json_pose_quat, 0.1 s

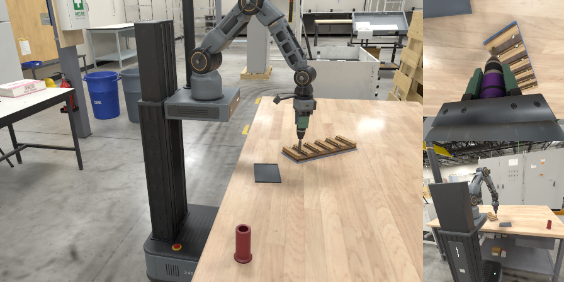R 476 -118 162, 0 0 -100, -26 97 0, 36. Base. Camera 436 -1423 616, -23 90 -38, 97 24 -3
{"arm": {"position": [0.476, -0.118, 0.162], "rotation": [0.002, -0.129, 0.992, 0.002], "gripper": 0.036}, "base": [0.000, 0.000, 0.000]}

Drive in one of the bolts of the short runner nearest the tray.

{"arm": {"position": [0.476, -0.118, 0.158], "rotation": [0.003, -0.129, 0.992, 0.002], "gripper": 0.026}}
